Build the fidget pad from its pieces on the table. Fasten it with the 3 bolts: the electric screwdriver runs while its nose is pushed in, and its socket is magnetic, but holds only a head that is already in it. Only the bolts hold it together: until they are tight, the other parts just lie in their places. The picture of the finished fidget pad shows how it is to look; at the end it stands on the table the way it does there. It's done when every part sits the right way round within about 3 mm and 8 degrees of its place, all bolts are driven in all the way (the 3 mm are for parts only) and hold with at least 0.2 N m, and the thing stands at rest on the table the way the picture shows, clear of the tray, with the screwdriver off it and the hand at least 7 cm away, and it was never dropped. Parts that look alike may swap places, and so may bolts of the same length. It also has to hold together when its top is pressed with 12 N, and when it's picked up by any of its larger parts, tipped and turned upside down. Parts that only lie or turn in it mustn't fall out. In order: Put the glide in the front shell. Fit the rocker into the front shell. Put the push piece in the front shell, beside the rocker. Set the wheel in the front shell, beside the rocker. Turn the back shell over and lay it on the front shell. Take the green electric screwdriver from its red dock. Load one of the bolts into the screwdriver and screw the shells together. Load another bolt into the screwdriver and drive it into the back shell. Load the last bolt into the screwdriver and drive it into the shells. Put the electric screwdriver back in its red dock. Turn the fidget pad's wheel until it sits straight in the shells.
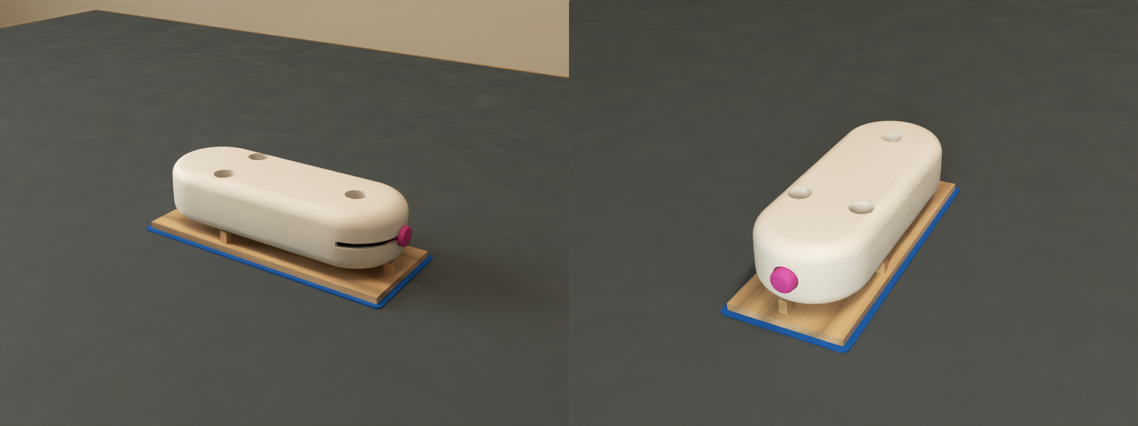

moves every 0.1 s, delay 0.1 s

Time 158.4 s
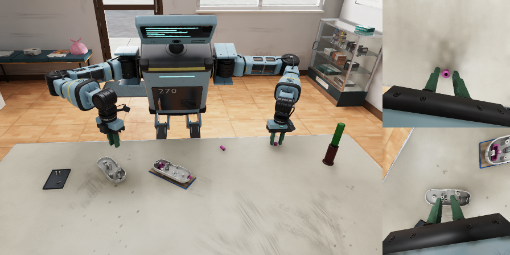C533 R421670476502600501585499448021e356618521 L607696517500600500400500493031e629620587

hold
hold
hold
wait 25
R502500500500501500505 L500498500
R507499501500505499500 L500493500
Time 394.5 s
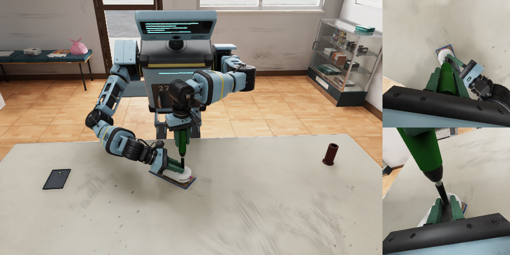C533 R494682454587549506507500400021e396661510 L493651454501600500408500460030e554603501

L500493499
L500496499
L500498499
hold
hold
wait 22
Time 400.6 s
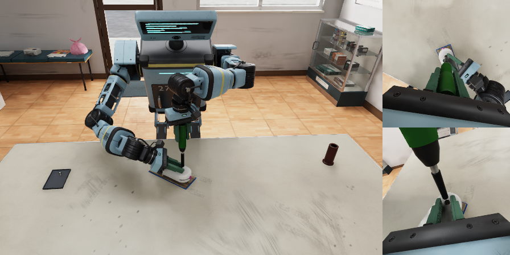C533 R493682454586550506507501400021e395660510 L493643454501600500408500460030e552599502

R480481499501501500500 L501469501
R477483500505503502507 L500472501
R475489500510506504500 L499480501
R475495500515510505500 L499489500
R475501501519513506500 L500495499
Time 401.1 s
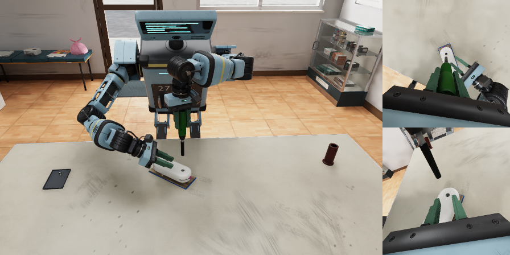C533 R482675454585553506500511401028e387656510 L493631454501600500408500460030e550593503

R474504501521514508500
R473505500521515508500
R473505499521516508500
R473504499521517508500
R474503500521517508500
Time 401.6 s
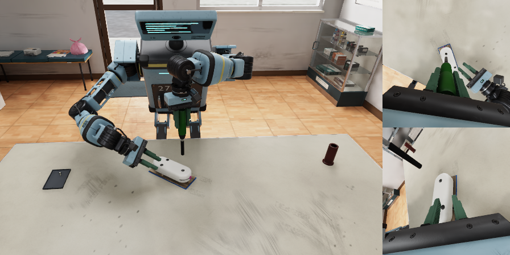C533 R468677454578562505469545416028e378651513 L493631454501600500408500460030e550592503

R473504501520518508500
R474504502519518508500
R475504502519518508500
R475504501519519508500
R474504501518519508500
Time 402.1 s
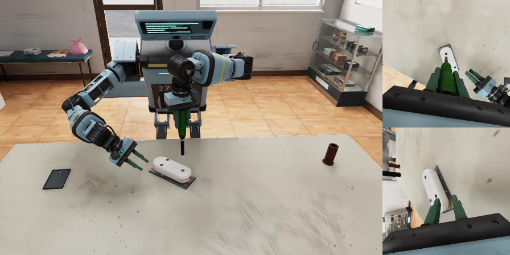C533 R453679455570571504438563453028e371646515 L493631454501600500408500460030e550592503

R474504502517520508500
R474505502517520508500
R473506501517521508500
R473505500516522508500
R474504501515522508500
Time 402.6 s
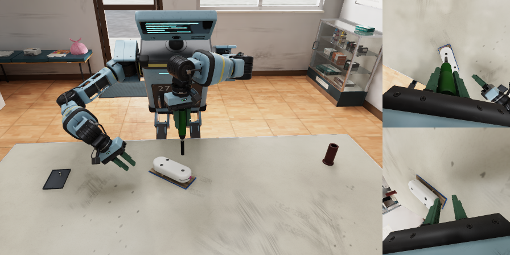C533 R439681455560580504420560501028e365642518 L493631454501600500408500460030e550592503

R474504501515522508500e490489505
R473504501515522507500
R472503501514523507500
R473503502513523508500
R473503501512523508500
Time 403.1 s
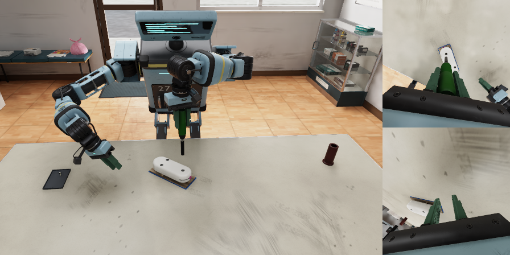C533 R424683456550586503424542549028e360637521 L493631454501600500408500460030e550593503

R473503501512524508500
R473504501511524507500
R473504501511524507500
R472503502511525507500
R472502502510525508500
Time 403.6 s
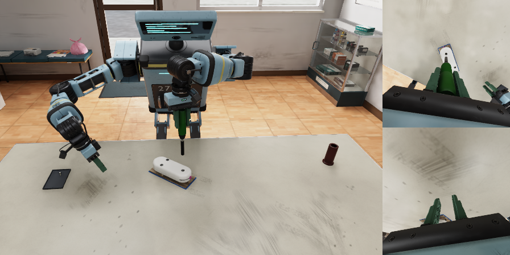C533 R410685457539592502450519585028e356634525 L493631454501600500408500460030e550592503

R472502501509525508500
R473503500508525507500
R472504499507526507500
R473504500507526507500
R475504501507526507500
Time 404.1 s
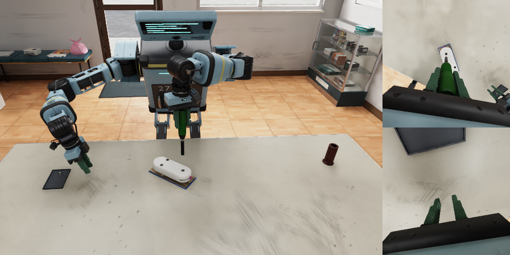C533 R395687457527596501495500600028e353631528 L493631454501600500408500460030e550593503

R475504501506526507500
R474503500505526507500
R473502500504526507500e496493504
R473502501504527507500
R473502501503527507500
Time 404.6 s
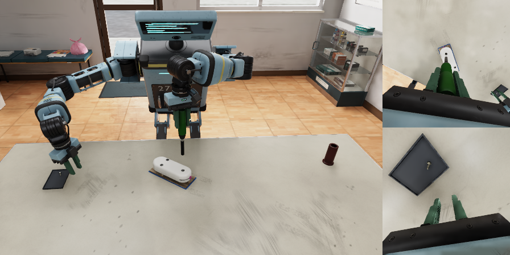C533 R381688457515599501543493590028e351629530 L493631454501600500408500460030e550592503

R473503501503527507500
R473503501502526507500
R474503501501525507500
R478503502500521506500
R485501501500515504500
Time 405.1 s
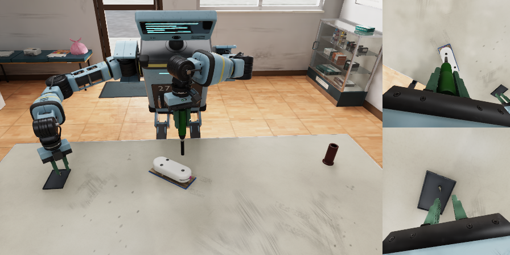C533 R367690458503600500580498559028e349628533 L493631454501600500408500460030e550592503

R491500500500509502500
hold
R499500500
R500500500500500500500
hold
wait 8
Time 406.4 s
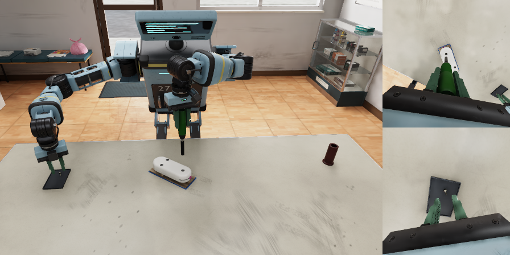C533 R363690458500600500587500550028e348628533 L493631454501600500408500460030e550592503

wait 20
R500501501500500500482
R499502501500501500500
R499504500
R500506499500501500500
R501508500500502500500
R500509501
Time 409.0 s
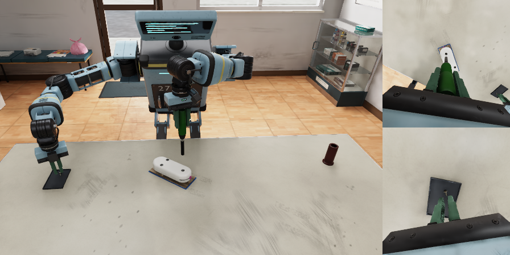C533 R363692458500600500587500549010e349628533 L493631454501600500408500460030e550592503

R500508501
R500506501
hold
R500501500
hold
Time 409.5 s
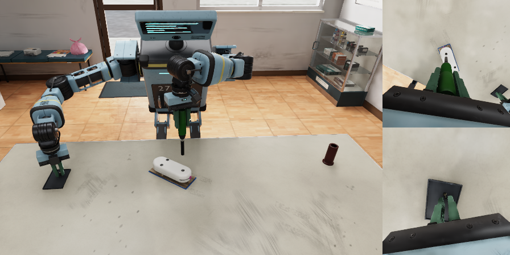C533 R363695458500600500588500548010e349630534 L493631454501600500408500460030e550592503

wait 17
R500501500
R500503501499500501500
R500504501
R500503501
R500503500
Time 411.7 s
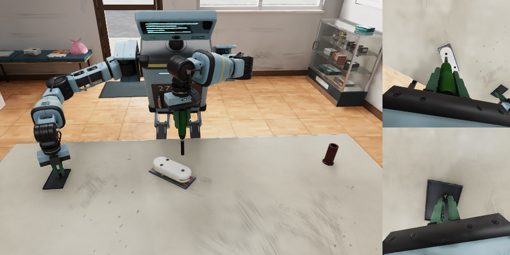C533 R363696459499600499588501548010e349630534 L493631454501600500408500460030e550592503

R500504500
R500504500
R500500500
hold
hold
hold
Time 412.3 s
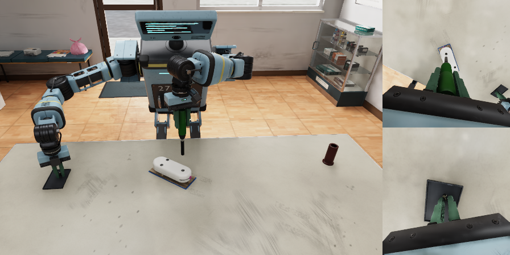C533 R363697459499600500588501548010e349630534 L493631454501600500408500460030e550592503

hold
hold
hold
hold
R500500500500500500490
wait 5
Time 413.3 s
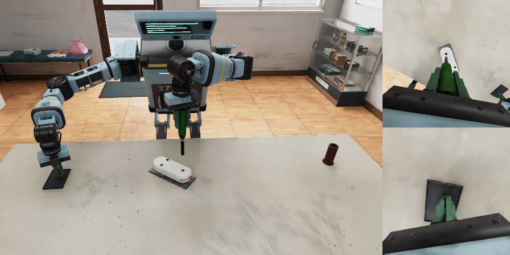C533 R363697459499600500588501548003e349630534 L493631454501600500408500460030e550592503

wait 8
R500498500 L497499502
R500494500 L493498506
R503489501500498499500 L485497514
R507485501499495498500 L476496523
R513485501498489495500 L470496529
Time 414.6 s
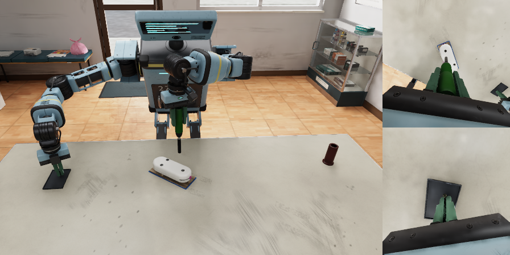C533 R364694459500600499587500549003e348629534 L489630458501600500408500460030e549592503

R519489501497482493500 L469496531
R523494502496477492500 L474498526
R524496503494475491500 L483499518
R525497503493474491500 L491499510
R525497503493474491500 Le499496501
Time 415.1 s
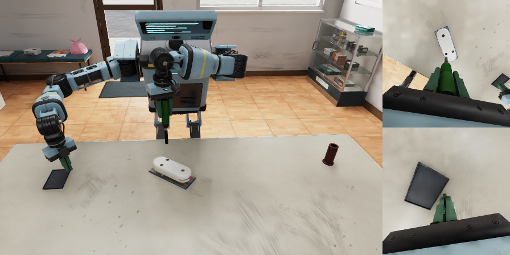C533 R375689460515599494562495578003e347628537 L476629471501600500408500460030e544591503

R526496503492475492500
R526496504490475492500
R526497505490475492500
R525496504489475492500
R525496503488476492500
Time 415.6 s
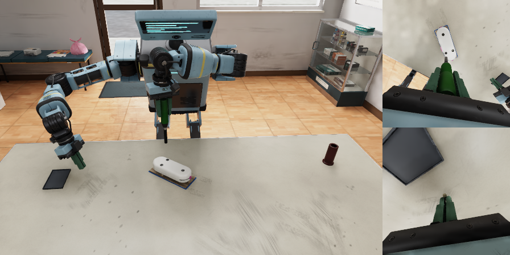C533 R389688461533594489519504598003e345629540 L475629471500600500408500460030e544590504

R525495502487476493500
R526494502486477493500
R527494503485477493500
R525496504484478494500
R525496504483478494500
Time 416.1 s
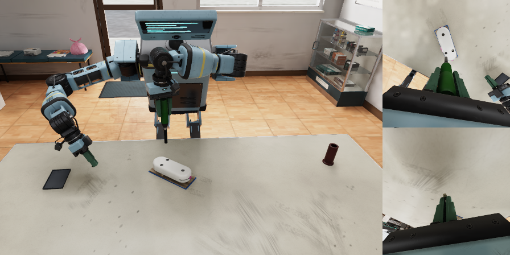C533 R403685463551585484478530593003e345630542 L475629471501600500408500460030e544590504

R524496504483479494500
R524496503482479494500
R524496503481480494500
R525495503480481495500e500503501
R526494504479481495500
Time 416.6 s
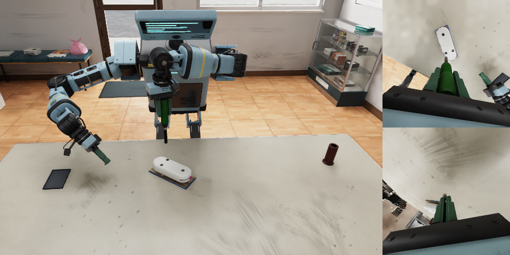C533 R416683464566572480452561564003e345633543 L475629471501600500408500460030e544590504

R526494504478482495500
R526495504478483495500
R525494504478484496500
R525494505477484496500
R525494505476485496500
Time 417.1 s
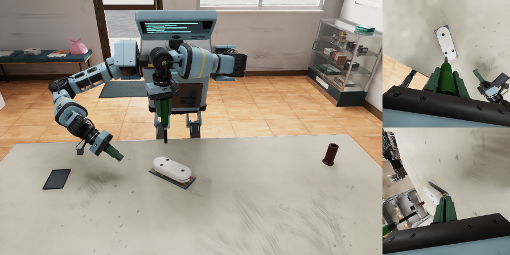C533 R430680466578558477445582517003e345637544 L475629471501600500408500460030e544590504

R525494505475486496500
R524494504475487496500
R524494503475488496500
R525495504474489497500
R525495505474490497500
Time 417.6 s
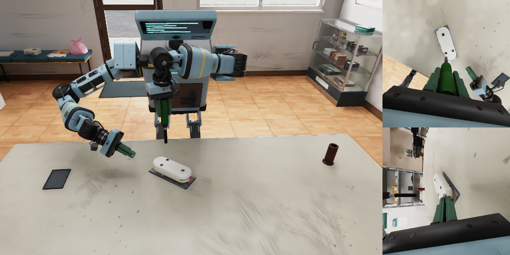C533 R445676469588539474453579460003e349646544 L475629471501600500408500460030e544590504

R524493505473490497500
R523492504473492497500
R524492503473493497500
R524493503473494497500e514524501
R523494503472495497500
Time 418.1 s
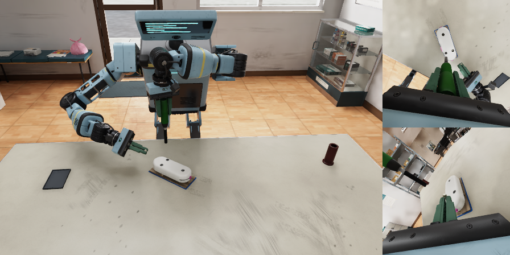C533 R458672471594521472465550421003e355659544 L476629471501600500408500460030e544590504

R522494504472496497500
R522495505472496497500
R522495504474497497500
R522495502479499498500
R521495500485499499500
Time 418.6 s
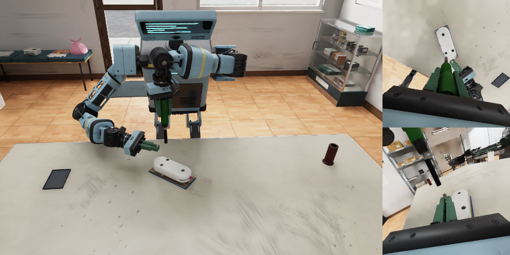C533 R469670472596504472472512405003e365671547 L475629471501600500408500460030e544590504

R518496498491499499500
R514497497
R510498497
R506499498
hold
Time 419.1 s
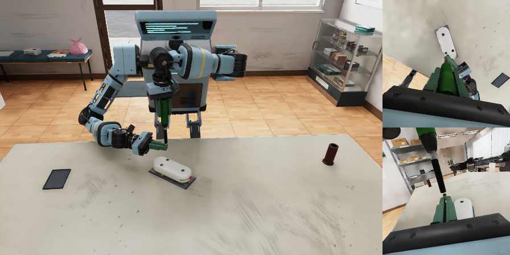C533 R477668471596500473473502404003e372676544 L475629471501600500408500460030e544590504

hold
R500499500
hold
hold
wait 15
R500500500499500500509
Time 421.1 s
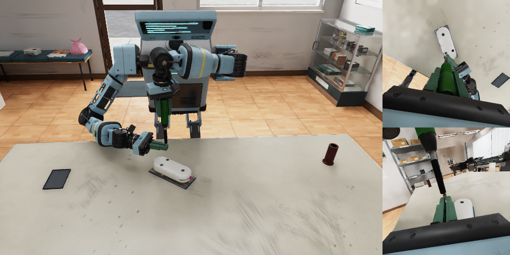C533 R477668471596500473473502404003e372676543 L475629471501600500408500460030e544590504

R501498500
R502497500
R502497500
R501497500500500500509
R500497500
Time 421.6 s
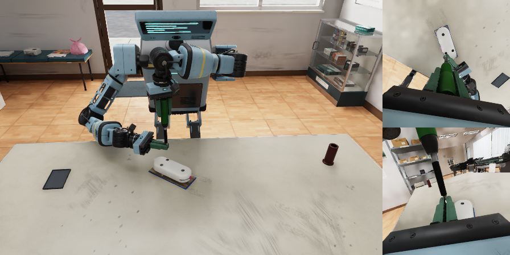C533 R478667471596500473473501404004e372676542 L476629471501600500408500460030e544590504

R500496500
R500496500
R500496500
R500496500
hold
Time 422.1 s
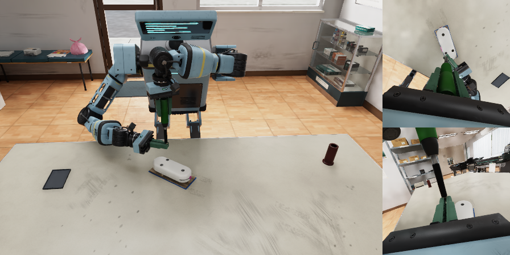C533 R477665471596501473473501404004e372675542 L476629471501600500408500460030e543590504

hold
hold
hold
hold
hold
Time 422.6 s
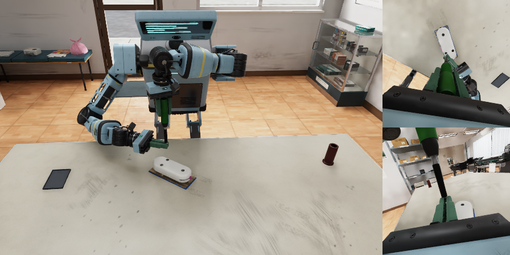C533 R477665471596501473473501404004e372675542 L476629471501600500408500460030e543590504

hold
hold
hold
hold
hold
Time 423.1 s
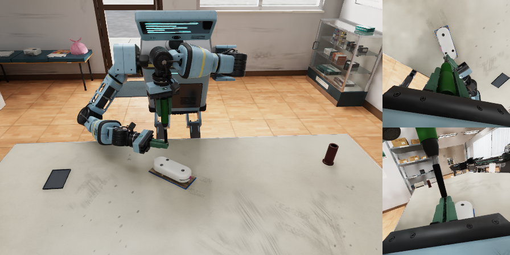C533 R477665471596500473473501404004e372675542 L476629471501600499408501460030e543590504

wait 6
R500499500500500500490
R498501500
R497502501
R498500501
R499497500
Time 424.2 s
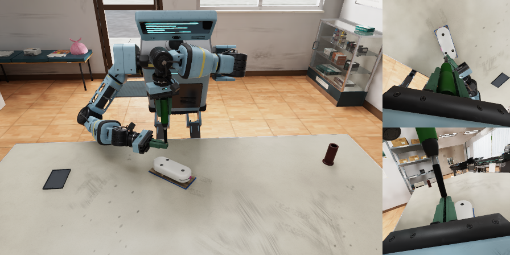C533 R477665471596501473473501404003e371675542 L475629471500600500408500460030e544590504

R500495500
R500493500
R500493500
R500493500
hold
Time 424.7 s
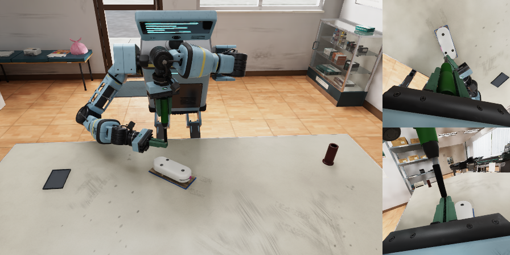C533 R477664471596501473473501404003e370674541 L476628471500600500408500460030e544590504

R500496500
hold
R500499500
R500501500500500499500
R500503500
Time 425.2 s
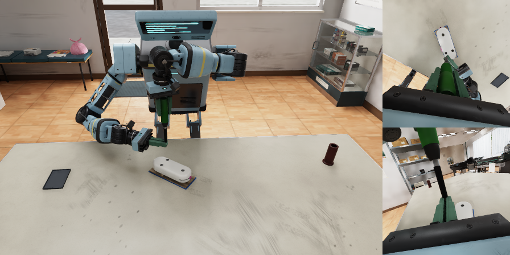C533 R477664471596501473473501404004e370674542 L476628471500600499408500460030e544590504

hold
hold
hold
hold
hold
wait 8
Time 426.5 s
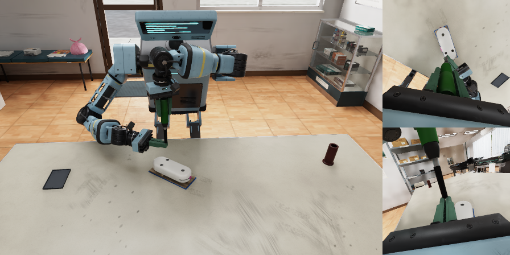C533 R477664471596501473473501404002e371674542 L475629471500600499408500460030e544590504

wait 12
R500501500
R500504500
R500507501
R500509500
R501508500
R501504500
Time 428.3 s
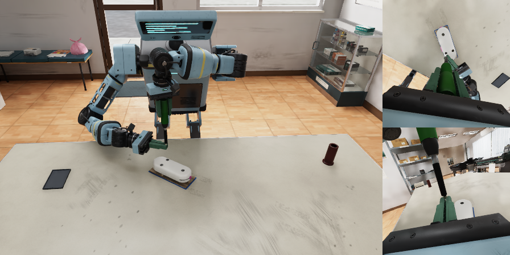C533 R477667471596500473473501404002e372676543 L476629471501600500408500460030e544590504

hold
hold
hold
hold
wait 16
R500500500500500500509
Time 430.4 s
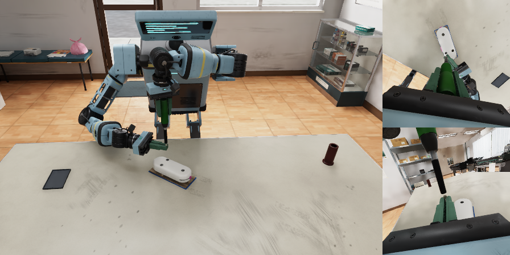C533 R477668471596500473473501404003e372676543 L475629471501600500408500460030e544590504

R501498500
R502496500
R503495500
R502496499500500500509
R501496499
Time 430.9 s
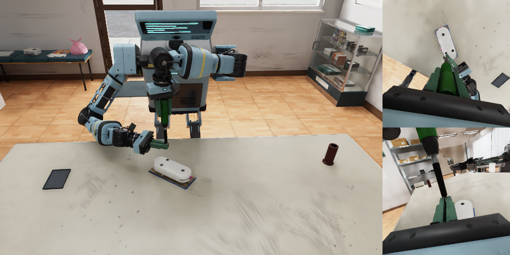C533 R478666471596500473473501404004e372676542 L475629471501600500408500460030e544590504

R500497500
R500496501
R500496500
R500496500
hold
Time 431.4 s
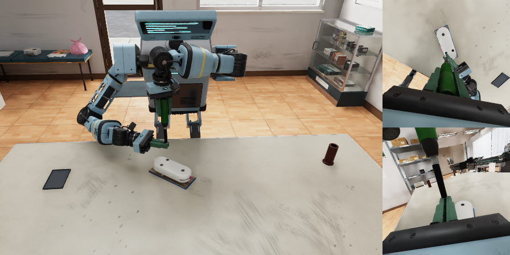C533 R478665471596501473473501404004e371675541 L475629471501600500408500460030e543590504

hold
hold
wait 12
R500498500500500499490
R499500500
R497502501
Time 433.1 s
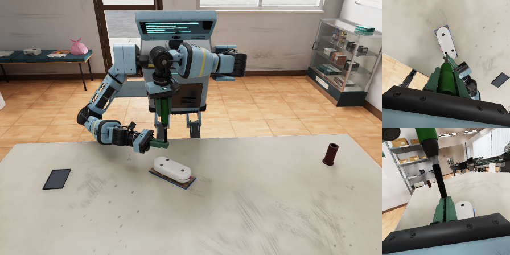C533 R478665471596501473473501404003e371675542 L475629471500600500408500460030e543590504

R497501501
R498498501
R499496500
R500495500
R500494501
